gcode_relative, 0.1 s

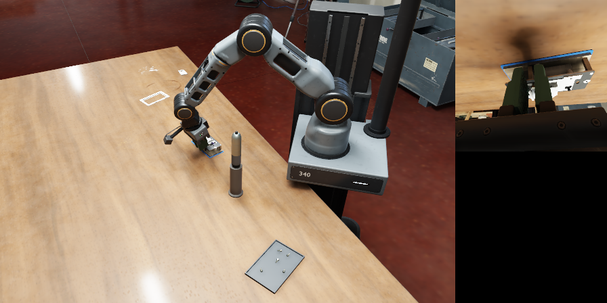R 68 -428 41, -24 19 -95, -64 -77 1, 12. Base. Camera 1202 -32 934, -76 -20 -61, -25 97 0

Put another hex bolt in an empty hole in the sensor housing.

G91 G1 X0.0 Y0.0 Z0.0 A0.0 B0.0 C0.0 S21.0
